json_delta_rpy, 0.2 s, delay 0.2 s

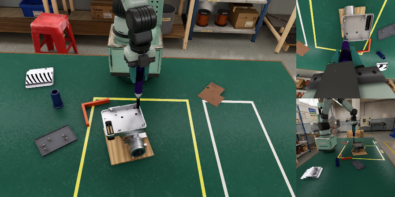R 392 18 296, -1 -1 -100, 37 -93 0, 34. Camera 1090 14 869, -72 4 -70, 1 100 5

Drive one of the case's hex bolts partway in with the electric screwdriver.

{"arm": {"position": {"x": 5.9, "y": 0.4, "z": 4.0}, "grip": 0.28}}
